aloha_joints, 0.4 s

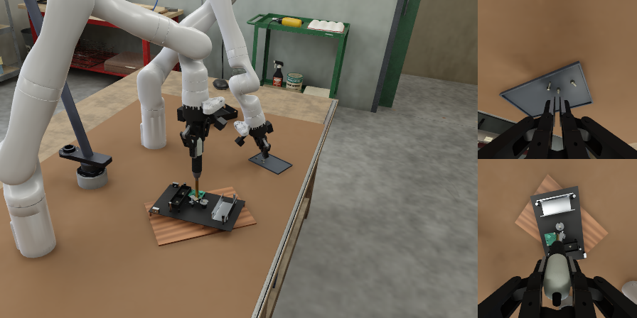R joints 39 25 -8 89 5 65 -57, 396 -1 232, 3 1 -100, -14 -99 -1, 30. L joints -12 39 -20 120 75 27 66, 514 382 44, 26 23 -94, -67 74 -1, 6. Camera 830 -972 829, -25 82 -51, 94 33 6
[-0.201, 0.678, -0.344, 2.088, 1.304, 0.473, 1.150, 0.07, 0.687, 0.439, -0.138, 1.553, 0.081, 1.134, -0.986, 0.36]

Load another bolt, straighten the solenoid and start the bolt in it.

[-0.201, 0.677, -0.344, 2.088, 1.305, 0.473, 1.149, 0.10, 0.686, 0.436, -0.139, 1.546, 0.080, 1.143, -0.984, 0.24]
